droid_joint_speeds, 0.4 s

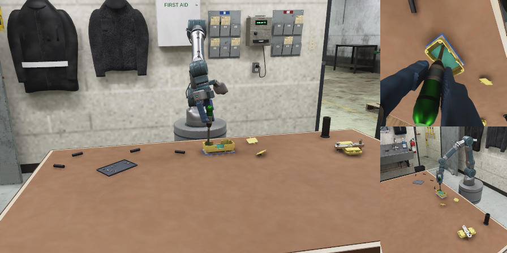R joints -21 5 121 18 45 -60, 430 209 159, 9 26 -96, -93 36 1, 29. Torso joints 17. Base. Camera 1810 649 550, -89 -35 -28, -36 93 -2

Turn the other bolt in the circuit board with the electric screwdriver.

[0.01, -0.05, 0.06, 0.00, 0.00, -0.01, 1.00, 0.000, 0.000, 0.000, 0.000]
